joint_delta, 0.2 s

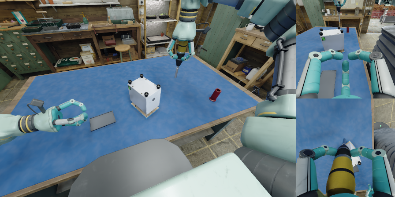R joints 129 45 -114 84 -106 122 38, 509 -323 343, 1 -2 -100, -71 70 -2, 30, tips 0 -31 134, 19 9 133, -13 12 131. L joints 45 66 -51 118 -51 49 -143, 412 133 226, 9 -98 -19, -85 -17 49, 14, tips 0 15 133, 13 -8 133, -13 -7 132. Torso joints 297. Base. Head -19 47. Camera 101 -26 572, 65 -22 -73, -32 -95 0

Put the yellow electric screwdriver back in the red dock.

R525566457492461523526485t500517490i481489485m515489487 L500500500500499500500501i500500500m500499500 B500500500 E501500
